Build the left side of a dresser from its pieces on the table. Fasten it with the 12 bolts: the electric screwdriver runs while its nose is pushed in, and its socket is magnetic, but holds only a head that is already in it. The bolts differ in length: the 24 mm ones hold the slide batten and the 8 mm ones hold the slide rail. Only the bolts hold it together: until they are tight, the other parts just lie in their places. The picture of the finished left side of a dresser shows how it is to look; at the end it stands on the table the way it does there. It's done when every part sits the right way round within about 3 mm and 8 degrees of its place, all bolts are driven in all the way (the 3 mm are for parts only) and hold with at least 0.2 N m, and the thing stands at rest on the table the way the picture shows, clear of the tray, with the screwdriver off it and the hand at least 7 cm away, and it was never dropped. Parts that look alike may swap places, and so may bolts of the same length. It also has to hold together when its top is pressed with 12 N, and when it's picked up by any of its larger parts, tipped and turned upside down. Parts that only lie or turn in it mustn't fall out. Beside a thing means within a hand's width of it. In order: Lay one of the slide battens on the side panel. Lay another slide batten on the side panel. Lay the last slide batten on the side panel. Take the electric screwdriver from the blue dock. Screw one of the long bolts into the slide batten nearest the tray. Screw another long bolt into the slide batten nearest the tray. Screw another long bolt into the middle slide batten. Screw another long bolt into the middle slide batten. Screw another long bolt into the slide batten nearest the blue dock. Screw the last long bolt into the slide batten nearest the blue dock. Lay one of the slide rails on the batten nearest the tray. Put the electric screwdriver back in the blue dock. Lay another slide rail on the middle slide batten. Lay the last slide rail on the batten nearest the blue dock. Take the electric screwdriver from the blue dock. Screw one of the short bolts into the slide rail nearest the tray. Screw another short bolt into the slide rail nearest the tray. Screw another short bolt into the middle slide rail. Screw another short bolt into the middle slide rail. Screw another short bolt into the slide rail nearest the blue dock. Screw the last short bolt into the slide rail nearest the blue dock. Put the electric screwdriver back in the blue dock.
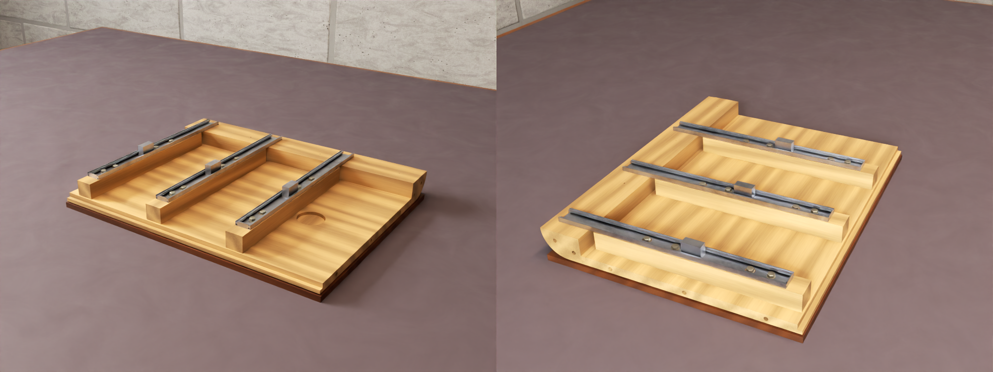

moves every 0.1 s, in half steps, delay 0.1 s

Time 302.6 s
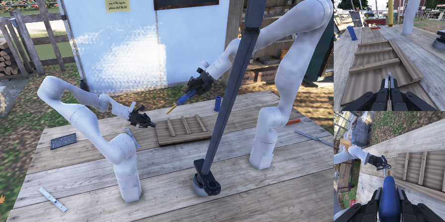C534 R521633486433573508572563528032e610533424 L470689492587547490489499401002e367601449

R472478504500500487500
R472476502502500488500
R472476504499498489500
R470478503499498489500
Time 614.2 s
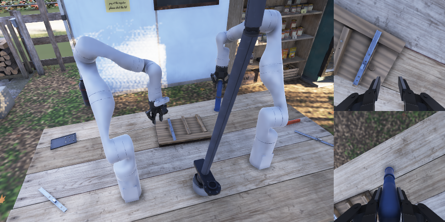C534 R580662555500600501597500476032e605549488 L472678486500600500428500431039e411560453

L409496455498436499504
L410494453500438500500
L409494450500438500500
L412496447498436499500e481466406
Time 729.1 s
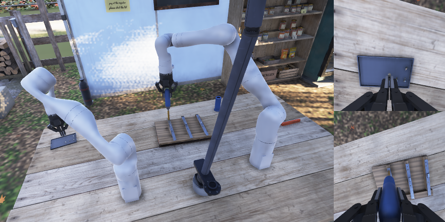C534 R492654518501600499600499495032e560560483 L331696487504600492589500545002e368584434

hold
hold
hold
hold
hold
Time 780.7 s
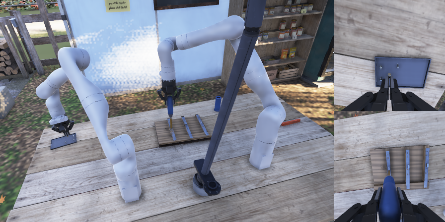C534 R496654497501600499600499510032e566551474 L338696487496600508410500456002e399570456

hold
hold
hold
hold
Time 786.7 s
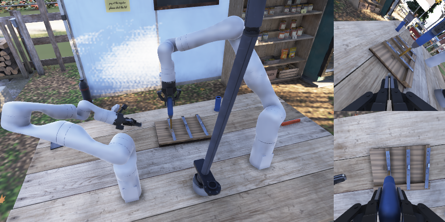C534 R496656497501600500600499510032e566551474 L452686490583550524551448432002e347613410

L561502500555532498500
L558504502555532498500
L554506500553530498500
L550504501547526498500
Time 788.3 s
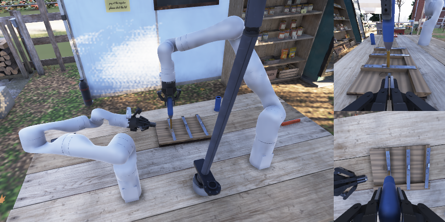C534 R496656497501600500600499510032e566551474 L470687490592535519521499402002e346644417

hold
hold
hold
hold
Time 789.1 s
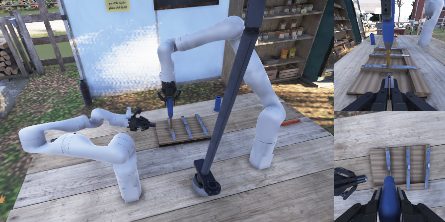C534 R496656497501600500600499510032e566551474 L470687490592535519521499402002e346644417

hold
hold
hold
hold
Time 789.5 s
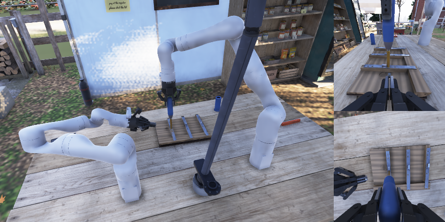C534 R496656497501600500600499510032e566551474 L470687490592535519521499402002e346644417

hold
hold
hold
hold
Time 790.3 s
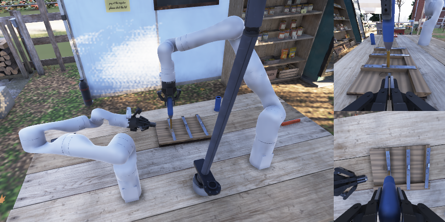C534 R496656497501600500600499510032e566551474 L470687490592535519521499402002e346644417

hold
hold
hold
hold
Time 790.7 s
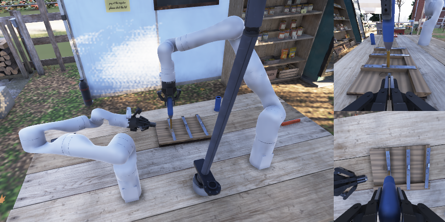C534 R496656497501600500600499510032e566551474 L470687490592535519521499402002e346644417

hold
hold
hold
hold
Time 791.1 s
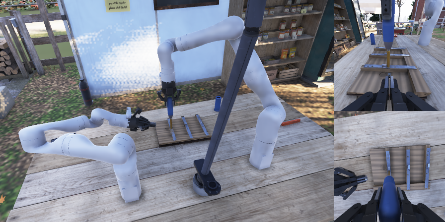C534 R496656497501600500600499510032e566551474 L470687490592535519521499402002e346644417

hold
hold
hold
hold
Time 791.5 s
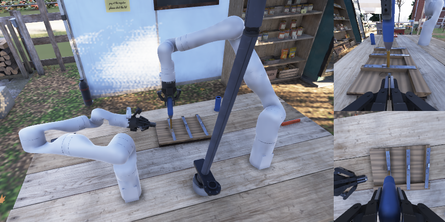C534 R496656497501600500600499510032e566551474 L470687490592535519521499402002e346644417

R500508500
R500494500
R502476501
R502452501
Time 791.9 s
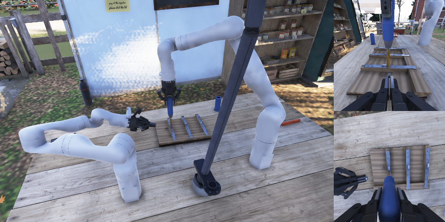C534 R496655497501600499600499510032e566551474 L470687490592535519521499402002e346644417

R502426501
R499434497
R501458498
R500478500
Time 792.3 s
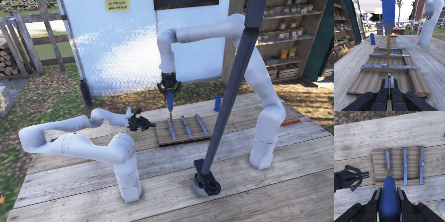C534 R496643497501600499600499510032e568549471 L470687490592535519521499402002e346644417

hold
hold
hold
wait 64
R492492500500496500500
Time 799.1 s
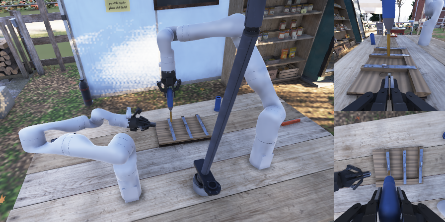C534 R496642497501600499600499510032e568548471 L470687490592535519521499402002e346644417

R482486497500490500500
R467472492500482500500
R454462488500474500500
R438454485500466500500
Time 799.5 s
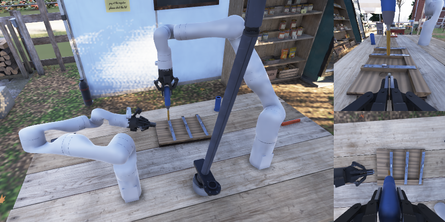C534 R490636495501600499597499522032e564551472 L470687490592535519521499402002e346644417

R430456482500460500500
R430464482500460500500
R438474483499466502500
R459496489500478500500
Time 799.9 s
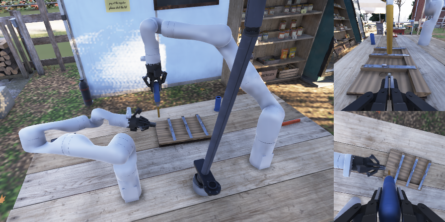C534 R476628491501600499587499549032e549560472 L470687490592535519521499402002e346644417

R482512497502490501500
R496512501
hold
R502496501
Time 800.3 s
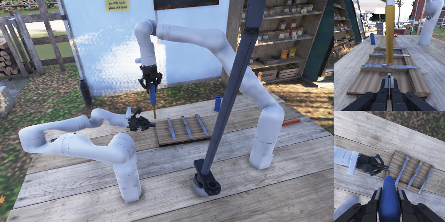C534 R473630491501600500585499553032e548561472 L470687490592535519521499402002e346644417

hold
hold
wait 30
R500500500
R498512499
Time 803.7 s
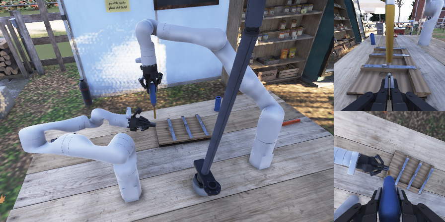C534 R473631491501600500585499553032e548561472 L470687490592535519521499402002e346644417

R498522499
R500528500e505502512
R502524501
R500518500
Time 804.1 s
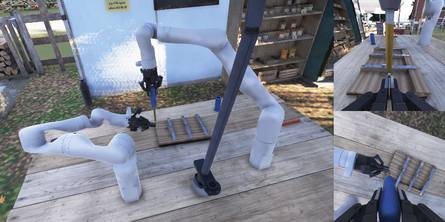C534 R473636491501600500585499553032e549562474 L470687490592535519521499402002e346644417

R501512498
R500508500
R502506501
R500502500500496500500
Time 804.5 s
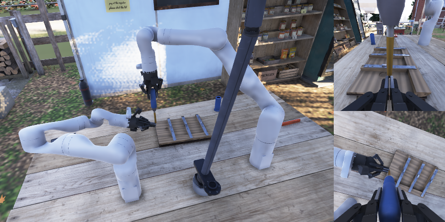C534 R473639491501600500585499553032e549562474 L470687490592535519521499402002e346644417

R500500500500494500500
R498498499500500500500
R498498499500506500500
hold
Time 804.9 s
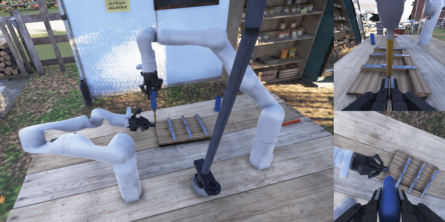C534 R473639491501600500585499553032e549562474 L470687490592535519521499402002e346644417

hold
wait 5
R500496500499502502500
hold
hold
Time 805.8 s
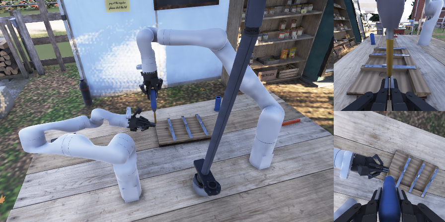C534 R473639491501600500586499552032e549561474 L470687490592535519521499402002e346644417

hold
R500498500
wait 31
L500500500500500500508
hold
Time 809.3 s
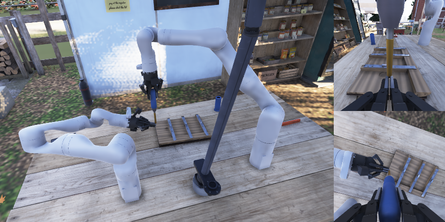C534 R473639491501600500586499552032e549561474 L470687490592535519521499402004e346644417

hold
hold
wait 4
L498500499
L486500498
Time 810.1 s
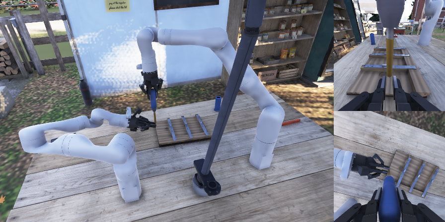C534 R473639491501600500586500552032e549561474 L470687490592535519521499402014e346644417

L468500494
L446500491497500501500
L431498487492498504500
L413494489479492508500e490448451
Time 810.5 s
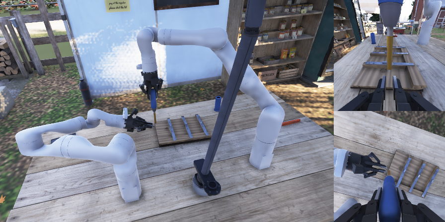C534 R473639491501600500586500552032e549561474 L462687489591536519521498402014e344642408

L403492488465486512500
L398490491455482517500
R502498501 L399488493452482520496
R508498507 L396486497450480520500
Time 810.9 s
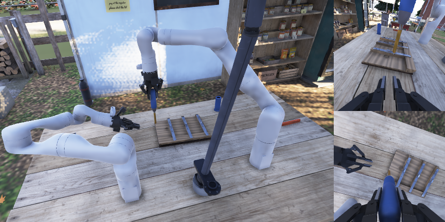C534 R473639491501600500586499552032e549561474 L438685486584552517535472411014e345620402

R522496515 L392488497450476520500
R542494528500500500500 L392494496452474520500
R555494538 L395496494453474523500e534414519
R567494548 L393498494455472524500
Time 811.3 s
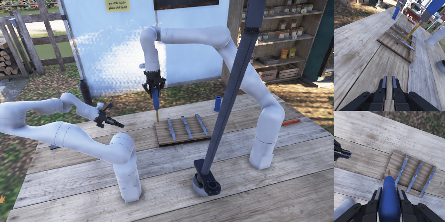C534 R481639497501600500585499552032e557557476 L415683485572568510556450434010e351598404

R574498551 L391496493457470524500
R576502553 L391498493459466525500
R576508553 L395500494460466527500
R578512552 L394506492460464527500
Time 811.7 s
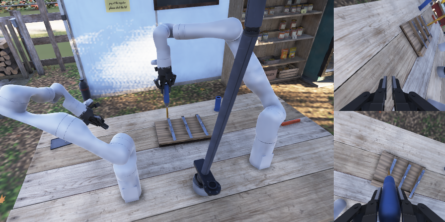C534 R495639507501600500585500552032e570552479 L394682483559580504576446463010e359585409

R577514549 L394508490462464528500
R572516550 L391510487466462529500e525476535
R565520548 L392510491470460530500
R546528533 L390512495471460533500
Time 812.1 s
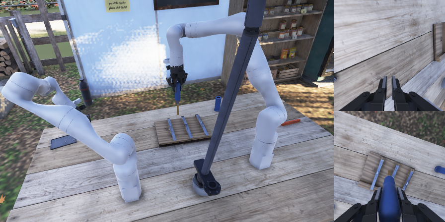C534 R511643517500600500586500552032e580549481 L372684480543590496590457500010e364580417

R528536519 L392512497473460533500
R512534508 L394516496475460534500e513506546
R505526504 L397520493477460533500
L412526493480466529500
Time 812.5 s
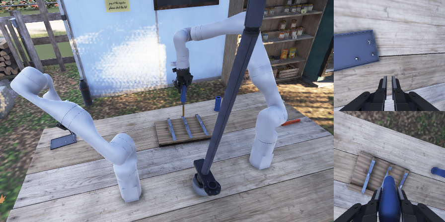C534 R517651521501600500586500552032e581550483 L348687479523596488592482534010e366581427

R500502500 L429532492484472524500
L457546497489484515500
L479556500495492509500
L494552505
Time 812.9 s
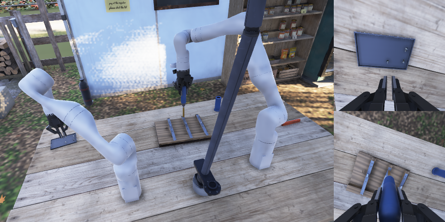C534 R517652521501600500586499552032e581550483 L335696478513597481586499552010e366587434

L497540501
L499528502
L502518501
L502510501
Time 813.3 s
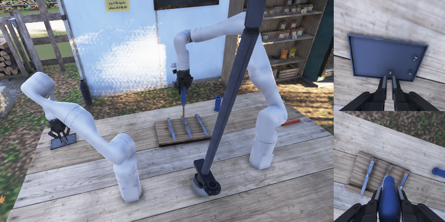C534 R517652521501600500586499552032e581550483 L335703478512597481585500552010e365590435

L502506501
L501506498
L501506498
L500504500
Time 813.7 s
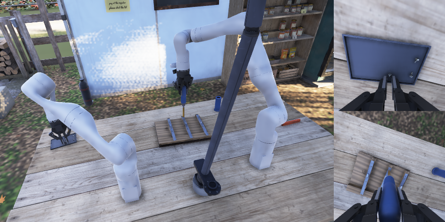C534 R517652521501600500586499552032e581550483 L335704478512597481586500552010e364590435

L500504500
hold
hold
hold
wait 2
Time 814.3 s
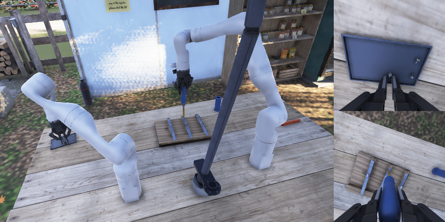C534 R517652521501600500586499552032e581550483 L335704478512597481586500552010e364590435

hold
hold
hold
hold
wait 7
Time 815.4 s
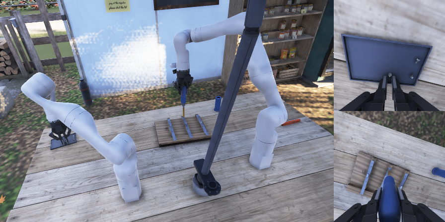C534 R517652521501600500586499552032e581550483 L335704478512597481586500552010e364590435

hold
hold
hold
hold
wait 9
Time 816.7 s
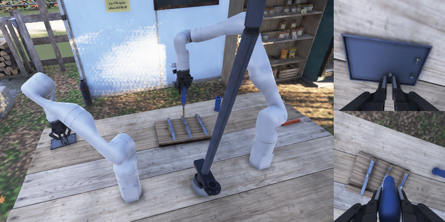C534 R517652521501600500586499552032e581550483 L335704478512597481586500552010e364590435

hold
hold
hold
hold
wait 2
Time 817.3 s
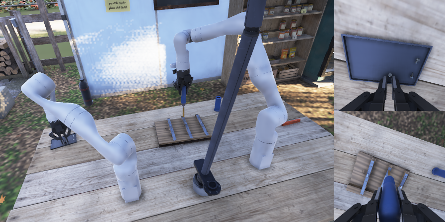C534 R517652521501600500586499552032e581550483 L335704478512597481586500552010e364590435

hold
hold
hold
hold
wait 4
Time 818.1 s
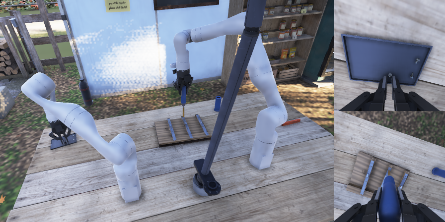C534 R517652521501600500586499552032e581550483 L335704478512597481586500552010e364590435

R500500500 L502502501
R499502502 L503502503
R499504502
R499504502
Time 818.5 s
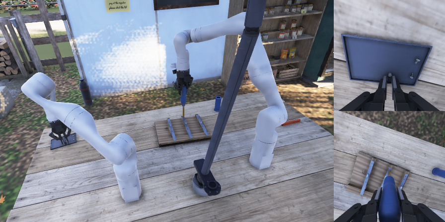C534 R517652522501600500586499552032e581550483 L335704478512597481585500552010e365590435

R500504500 L504502501
R500504500
R500504500
R500502500e503504509
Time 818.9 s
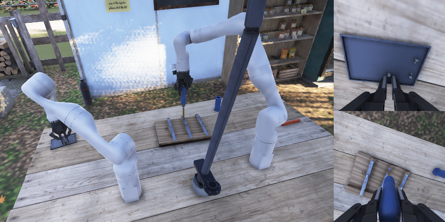C534 R517653522501600500586499552032e581550484 L336704479511598481586500552010e365590435

R500502500
hold
hold
hold
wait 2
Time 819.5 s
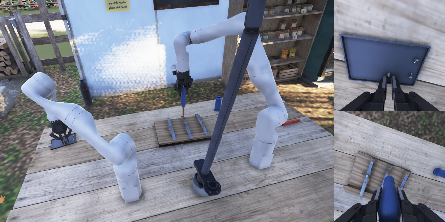C534 R517654522501600500586499552032e581551485 L336704479512598481586500552010e365590435

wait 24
R500500500 L498502499
hold
R500502500
R500502500
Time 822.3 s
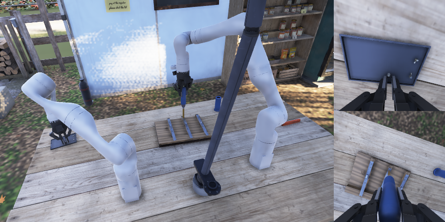C534 R517654522501600500586499552032e581551485 L336704479512597481586500552010e365590435

hold
hold
hold
hold
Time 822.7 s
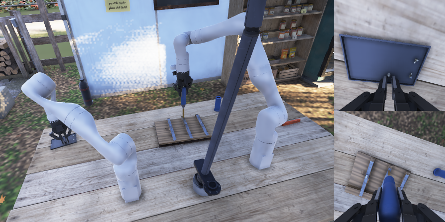C534 R517654522501600500586499552032e581551485 L336704479512597481586500552010e365590435

hold
hold
hold
hold
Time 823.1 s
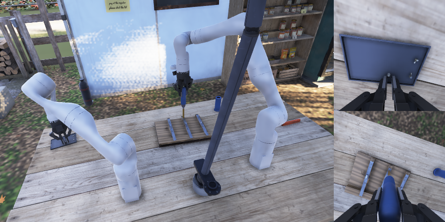C534 R517654522501600500586499552032e581551485 L336704479512597481586500552010e365590435

hold
hold
hold
hold
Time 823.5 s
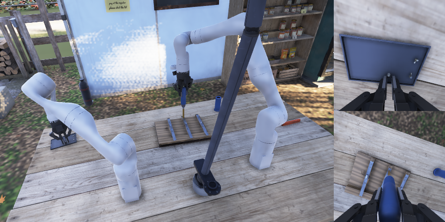C534 R517654522501600500586499552032e581551485 L336704479512597481586500552010e365590435

hold
hold
hold
hold
